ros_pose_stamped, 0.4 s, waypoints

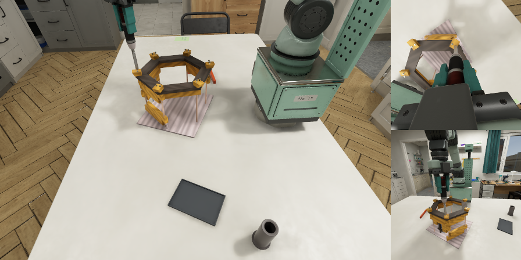R 565 -44 353, 0 1 -100, 74 -68 -1, 30. Camera 395 648 584, -4 -70 -72, -100 7 -1
pose: {position: {x: 0.5647, y: -0.0443, z: 0.3533}, orientation: {x: -0.916, y: -0.401, z: -0.002, w: 0.004}}
gripper: {position: 0.0298}

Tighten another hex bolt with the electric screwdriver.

pose: {position: {x: 0.5560, y: -0.0661, z: 0.3747}, orientation: {x: -0.919, y: -0.395, z: -0.002, w: 0.003}}
gripper: {position: 0.0000}
